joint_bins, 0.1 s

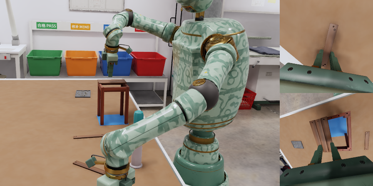R joints 117 34 -110 112 -120 112 -145, 442 -190 249, 2 -28 -96, -5 96 -28, 27. L joints 69 57 -84 51 -112 78 -79, 498 551 13, 0 0 -100, -77 -64 0, 22. Torso joints 311. Base. Camera 603 1286 588, -20 -94 -28, -98 20 5

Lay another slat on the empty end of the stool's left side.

128 128 128 128 128 128 128 62 130 130 128 133 127 130 131 36 128 128 128 128
